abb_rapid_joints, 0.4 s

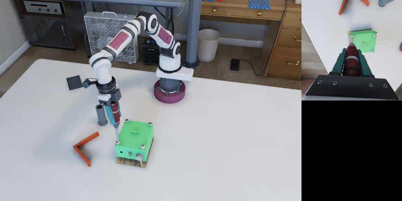R joints 18 35 65 -22 95 -127, 466 -119 1016, 3 10 -99, -98 18 -1, 34. Camera 1150 214 1787, -71 -20 -68, -24 97 -3
MoveAbsJ [17.6,35.5,64.6,-22.3,95.4,-127.4], vmax, fine, tool0;
g_MoveTo 34.0;

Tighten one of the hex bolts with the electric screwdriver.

MoveAbsJ [17.8,35.5,64.9,-21.9,95.0,-127.7], vmax, fine, tool0;
g_MoveTo 24.0;
